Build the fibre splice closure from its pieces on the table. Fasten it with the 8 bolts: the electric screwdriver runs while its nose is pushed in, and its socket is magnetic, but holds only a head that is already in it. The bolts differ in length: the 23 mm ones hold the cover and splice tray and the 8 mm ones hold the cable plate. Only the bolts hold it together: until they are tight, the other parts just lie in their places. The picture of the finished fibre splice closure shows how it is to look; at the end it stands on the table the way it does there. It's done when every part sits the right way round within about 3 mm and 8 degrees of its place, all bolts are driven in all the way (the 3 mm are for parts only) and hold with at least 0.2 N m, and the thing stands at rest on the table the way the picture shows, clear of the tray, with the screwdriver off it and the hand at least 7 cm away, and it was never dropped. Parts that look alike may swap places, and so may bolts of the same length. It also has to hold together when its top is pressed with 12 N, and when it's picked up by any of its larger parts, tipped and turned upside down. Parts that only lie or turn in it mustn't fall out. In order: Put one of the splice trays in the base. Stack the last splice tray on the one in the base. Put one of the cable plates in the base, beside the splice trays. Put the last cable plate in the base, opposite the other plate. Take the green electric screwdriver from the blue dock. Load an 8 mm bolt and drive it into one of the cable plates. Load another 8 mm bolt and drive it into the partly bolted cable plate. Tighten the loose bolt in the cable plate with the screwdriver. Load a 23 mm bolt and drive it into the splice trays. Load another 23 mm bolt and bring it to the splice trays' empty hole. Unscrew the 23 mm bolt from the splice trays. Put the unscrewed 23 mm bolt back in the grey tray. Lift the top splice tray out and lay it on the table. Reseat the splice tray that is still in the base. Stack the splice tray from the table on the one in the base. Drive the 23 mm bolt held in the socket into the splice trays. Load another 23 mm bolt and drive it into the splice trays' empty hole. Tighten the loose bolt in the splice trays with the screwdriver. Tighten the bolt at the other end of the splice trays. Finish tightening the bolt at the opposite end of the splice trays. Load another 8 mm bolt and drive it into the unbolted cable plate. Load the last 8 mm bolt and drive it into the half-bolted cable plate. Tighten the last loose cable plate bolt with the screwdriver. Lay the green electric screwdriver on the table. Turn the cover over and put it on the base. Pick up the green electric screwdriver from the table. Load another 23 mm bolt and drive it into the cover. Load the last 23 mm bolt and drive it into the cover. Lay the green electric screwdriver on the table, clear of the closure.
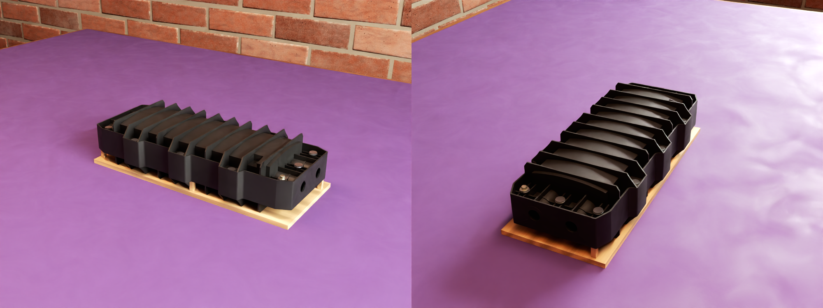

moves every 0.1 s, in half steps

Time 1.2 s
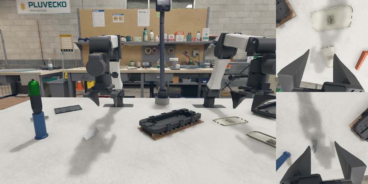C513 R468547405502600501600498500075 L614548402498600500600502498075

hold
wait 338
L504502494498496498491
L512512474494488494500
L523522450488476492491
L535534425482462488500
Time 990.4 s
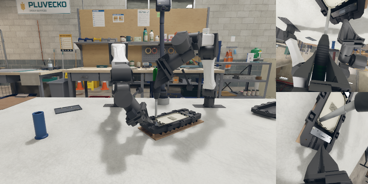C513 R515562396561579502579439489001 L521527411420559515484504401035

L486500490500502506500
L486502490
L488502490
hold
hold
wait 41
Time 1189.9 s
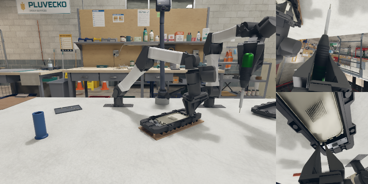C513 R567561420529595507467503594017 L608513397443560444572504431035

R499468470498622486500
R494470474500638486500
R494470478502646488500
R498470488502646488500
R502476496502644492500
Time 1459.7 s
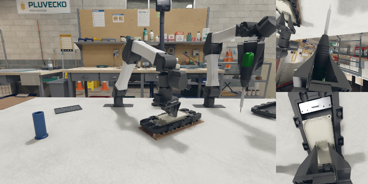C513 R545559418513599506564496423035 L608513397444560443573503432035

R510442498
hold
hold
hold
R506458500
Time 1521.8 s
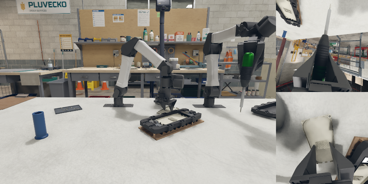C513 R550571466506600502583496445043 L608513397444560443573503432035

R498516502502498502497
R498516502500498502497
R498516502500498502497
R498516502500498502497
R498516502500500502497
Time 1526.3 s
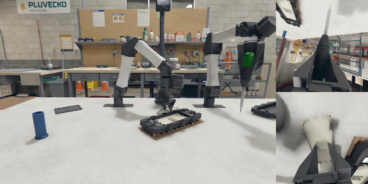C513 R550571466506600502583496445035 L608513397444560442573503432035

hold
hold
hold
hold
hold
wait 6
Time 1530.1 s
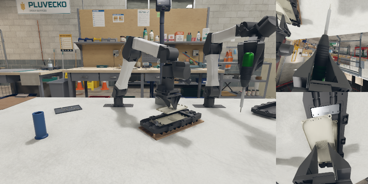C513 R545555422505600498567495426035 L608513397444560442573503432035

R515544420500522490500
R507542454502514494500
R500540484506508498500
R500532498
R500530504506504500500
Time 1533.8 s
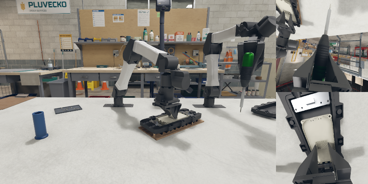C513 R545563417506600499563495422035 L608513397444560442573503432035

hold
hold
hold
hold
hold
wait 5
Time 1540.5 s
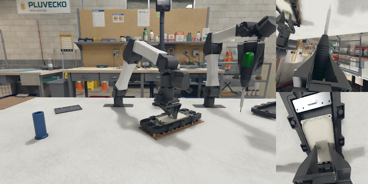C513 R545562417506600500563496422035 L608513397444560442573503432035

hold
hold
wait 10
R504490494496500498500
R506492482490500496500
R506492478488500496500
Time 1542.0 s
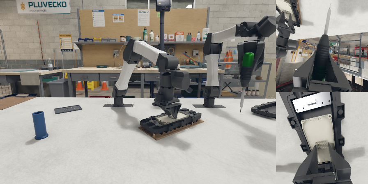C513 R545562417506600499563496422035 L608513397444560442573503432035

R504492488494500498500
R502492496498500498500
R500492500
R500492500
hold
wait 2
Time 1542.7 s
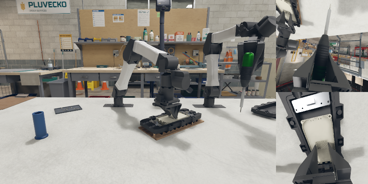C513 R545562417507600499563495422035 L608513397444560442573503432035

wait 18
R500496500
R500510502502500502500
R500522502504500504500
hold
hold
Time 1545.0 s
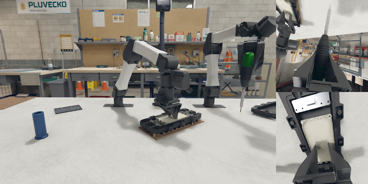C513 R545563417506600499563495422035 L608513397444560442573503432035

hold
hold
hold
hold
hold
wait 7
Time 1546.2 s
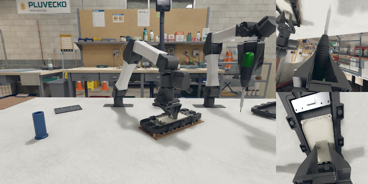C513 R545563417506600499563496422035 L608513397444560442573503432035

hold
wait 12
R500518500
R500520502
R498524502504500504500
R498526502506500504500
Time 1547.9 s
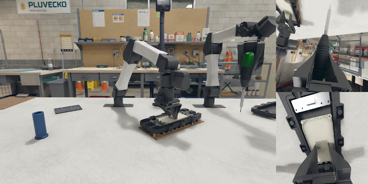C513 R545563417506600499563496422035 L608513397444560442573503432035

hold
R498526502506500506500
R498522502
hold
hold
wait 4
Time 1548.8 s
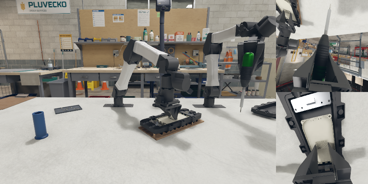C513 R545564417506600500563497422035 L608513397444560442573503432035

hold
hold
hold
hold
hold
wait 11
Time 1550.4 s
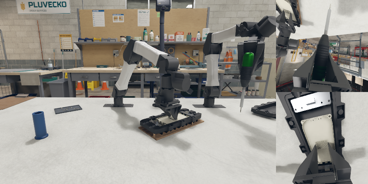C513 R545564417506600500563497422035 L608513397444560442573503432035

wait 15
R494512506
R488500512
R490496510504500504500
R496496506500500502500
R498498502500500500500
hold
R498498502
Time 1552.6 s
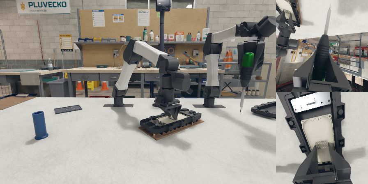C513 R545564417506600500563496422035 L608513397444560442573503432035

hold
hold
hold
hold
hold
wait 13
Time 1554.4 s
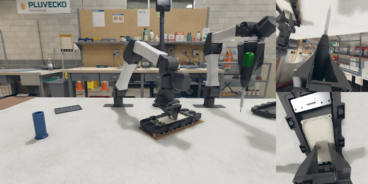C513 R545564417506600500563496422035 L608513397444560442573503432035

hold
hold
hold
hold
hold
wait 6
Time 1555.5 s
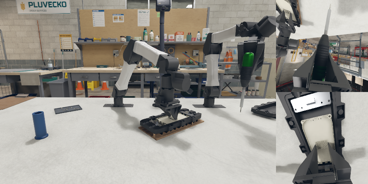C513 R545564417506600500563496422035 L608513397444560442573503432035

hold
hold
hold
hold
hold
hold
hold
hold
R494498506502500502500
R490498512504500504500
R492498510
R498498504500500502500
R500498500500500500500
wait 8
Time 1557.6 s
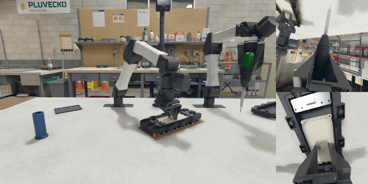C513 R545564417506600500563496422035 L608513397444560442573503432035

hold
hold
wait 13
R500496500
R502494500498500500508
hold
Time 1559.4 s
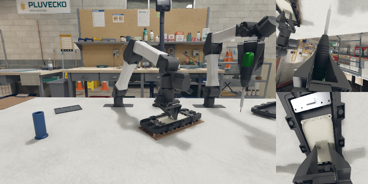C513 R545564417506600500563496422037 L608513397444560442573503432035

R502494498
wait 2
R502484498496500498500
R504470496494500494500
R504462496492500494500
R504458496490500492500
R504458496
R504460496
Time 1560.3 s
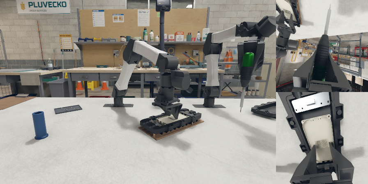C513 R545562417507600498563494422043 L608513397444560442573503432035

hold
hold
hold
hold
hold
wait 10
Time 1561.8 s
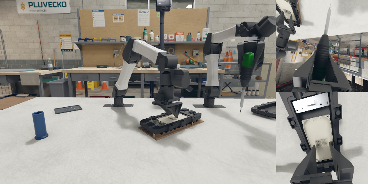C513 R545561417507600498563494422043 L608513397444560442573503432035

hold
hold
hold
hold
hold
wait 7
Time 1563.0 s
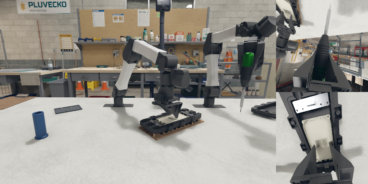C513 R545561417507600498563494422043 L608513397444560442573503432035

hold
hold
hold
hold
hold
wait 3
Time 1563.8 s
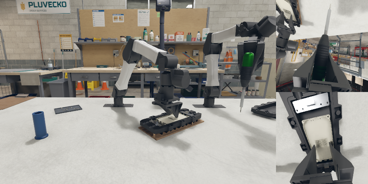C513 R545561417507600498563494422043 L608513397444560442573503432035

hold
hold
hold
hold
hold
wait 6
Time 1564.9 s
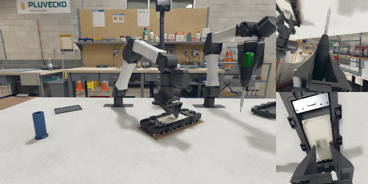C513 R545561417507600498563493422043 L608513397444560442573503432035

hold
hold
hold
hold
hold
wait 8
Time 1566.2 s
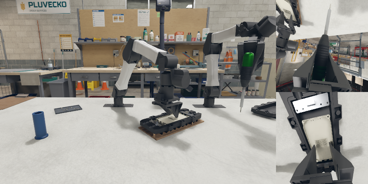C513 R545561417507600498563493422043 L608513397444560442573503432035

hold
hold
hold
hold
hold
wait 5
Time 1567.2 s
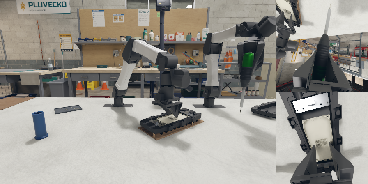C513 R545561417507600498563493422043 L608513397444560442573503432035

hold
hold
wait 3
R500472500496500496500 L496462486482502502500
R496464502498500496497 L500460488480500500500
R494464510504494498500
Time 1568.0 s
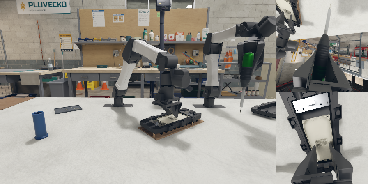C513 R545561417507600498563494422040 L608513397444560442573503432035

R496470520514486498497 L500460490
R508466522518470488500 L486466492482508500500
R522460516520454474497 L468472495486522502500
R534468503517436456500 L440476505488538502500
R546480483509418440497 L414482516490556504500
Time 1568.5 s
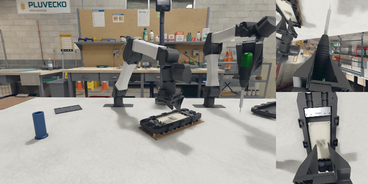C513 R548554417518598504575489434031 L606513398442560446569502428035

R549488467499410426500 L381484530490572506500
R547494455489406418497 L361480539490584508500
R539500449481412418500 L349474553488592512500
R531508443473422422497 L347470561488594516500
R521520446475438434500 L351468569486592520500
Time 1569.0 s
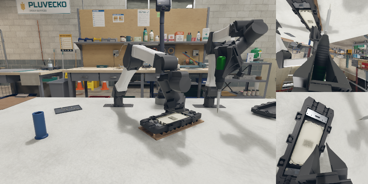C513 R553554409550585516585456472025 L583516406424561479529504405035

R511538458483456450497 L359466573488588522500
R507546470489472468500 L369476574490578524500
R504548478494486482497 L383488566494568524500
R508542486498494490500 L403492552490552524500
R510536494500498494497 L425484535480538524500
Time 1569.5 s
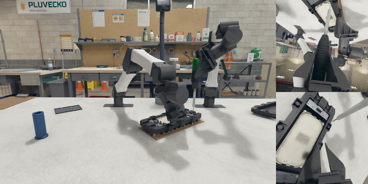C513 R553559405559578519581443485016 L564517418419557511489503401035

R508536500 L450482519476524522500
R506540504506500498497 L470490509478514518500
R504538506 L482486506480506516500
R504536504506500500497 L488474506482504516500
R502536506 L488466506
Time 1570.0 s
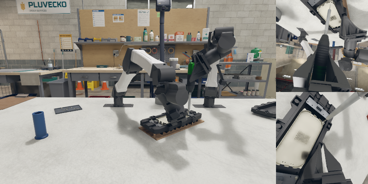C513 R553560405560578519580442486010 L561522421419556515483501401035

R502534506506500500497
R500542504506500504500
R496550504506500508500
R492560502504500512500
R488570502504500514500
R486572502504500516500
R486572504504500516505
